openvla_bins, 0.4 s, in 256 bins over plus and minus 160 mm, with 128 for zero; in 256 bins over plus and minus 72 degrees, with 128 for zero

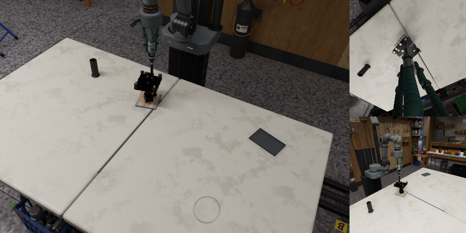R -109 -311 1429, -3 70 71, 95 24 -19, 32. Base. Camera 1098, 4 -71 -71

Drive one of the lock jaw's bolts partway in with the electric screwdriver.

128 132 131 128 128 128 1 128 128 128
